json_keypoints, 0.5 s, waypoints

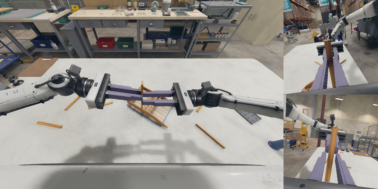R 365 -14 286, 0 100 0, 100 0 0, 27. L 365 10 308, 0 -98 -21, -100 0 0, 16. Base. Head 0 52. Camera 145 0 592, 62 0 -79, 0 -100 0
{"right": {"points": [365.5, -134.1, 286.8, 341.5, -14.2, 286.5, 388.8, -14.0, 286.5]}, "left": {"points": [365.4, 127.5, 333.4, 347.4, 10.2, 308.1, 383.0, 10.2, 308.2]}, "base": [0.0, 0.0, 0.000], "head": [0.002, 0.907]}

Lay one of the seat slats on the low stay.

{"right": {"points": [365.5, -130.1, 286.8, 341.5, -10.2, 286.5, 388.8, -10.0, 286.5]}, "left": {"points": [365.9, 128.3, 332.5, 349.8, 11.0, 307.2, 381.8, 11.0, 307.3]}, "head": [0.003, 0.909]}
